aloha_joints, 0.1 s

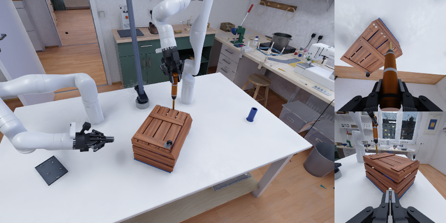R joints -70 72 -62 110 -9 53 119, 412 -265 168, 0 95 -31, 100 2 5, 2. L joints 51 -8 -15 109 28 71 98, 298 114 367, 49 6 -87, -13 99 0, 31. Camera 1016 -216 807, -71 29 -64, 36 93 3
[0.891, -0.132, -0.269, 1.910, 0.481, 1.244, 1.716, 0.36, -1.228, 1.262, -1.091, 1.926, -0.163, 0.927, 2.077, 0.03]

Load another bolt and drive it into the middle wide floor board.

[0.889, -0.128, -0.267, 1.925, 0.482, 1.228, 1.709, 0.01, -1.194, 1.363, -1.115, 1.952, -0.226, 0.870, 2.084, 0.02]
